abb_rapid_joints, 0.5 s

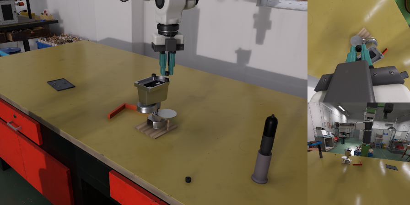R joints -1 76 96 103 -75 -87 23, 591 -344 1028, 0 0 -100, -81 58 0, 16. Torso joints 567. Base. Camera -126 -928 1346, 68 60 -43, 67 -74 2
MoveAbsJ [-1.2,76.3,95.9,102.9,-75.1,-87.3,23.0], vmax, fine, tool0;
g_MoveTo 15.9;
Set_torso [567.2];
Set_base [0.0,0.0,0.0];

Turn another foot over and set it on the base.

MoveAbsJ [-19.2,74.9,102.4,118.9,-70.8,-86.8,8.2], vmax, fine, tool0;
g_MoveTo 10.0;
Set_torso [563.4];
Set_base [0.0,0.2,0.0];
